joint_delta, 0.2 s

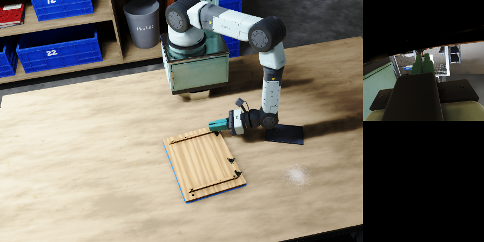R joints -40 77 -8 97 -34 74 -10, 309 2 46, -25 -93 -27, 96 -26 0, 6. Camera 1352 -247 1173, -70 9 -71, 18 98 -6

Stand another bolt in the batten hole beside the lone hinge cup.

R501500500498500499499494
